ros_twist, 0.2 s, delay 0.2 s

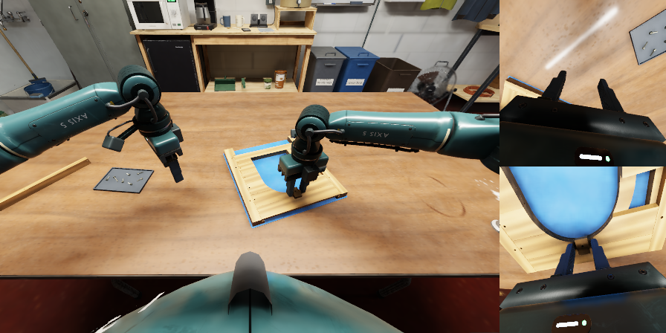R 443 -131 38, -3 -1 -100, 33 -94 0, 31. L 449 199 111, 0 1 -100, 77 64 0, 60. Base. Head 0 44. Camera 111 0 447, 72 0 -69, 0 -100 0

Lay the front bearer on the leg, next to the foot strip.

right_twist: {linear: {x: -0.001, y: 0.000, z: 0.012}, angular: {x: 0.00, y: 0.00, z: 0.00}}
right_gripper: {position: 0.031}
left_twist: {linear: {x: 0.000, y: 0.000, z: 0.000}, angular: {x: 0.00, y: 0.00, z: 0.00}}
left_gripper: {position: 0.060}
cmd_vel: {linear: {x: 0.000, y: 0.000}, angular: {z: 0.00}}
head: {pan: 0.00, tilt: 0.00}
